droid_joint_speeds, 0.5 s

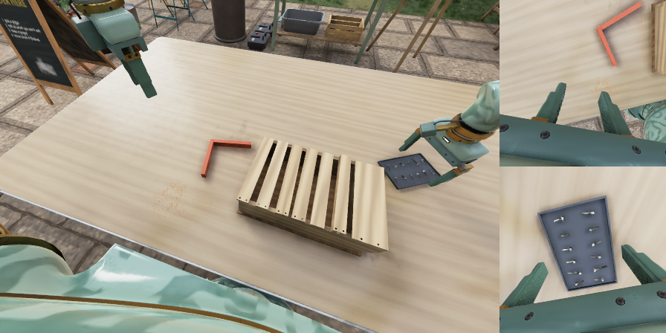R joints 102 46 -100 74 -116 94 -121, 612 -342 38, 0 0 -100, 86 50 0, 110. L joints 147 66 -115 114 -109 119 -25, 452 330 245, -1 0 -100, -50 -86 1, 49. Torso joints 201. Base. Head 18 57. Camera 196 22 460, 52 17 -84, 31 -95 0

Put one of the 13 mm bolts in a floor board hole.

[0.05, 0.01, 0.00, 0.03, 0.00, 0.05, -0.01, 0.00, 0.00, 0.00, 0.00, 0.00, 0.00, 0.00, 0.00, 0.56, 0.000, 0.000, 0.000, 0.000, 0.00, 0.00]
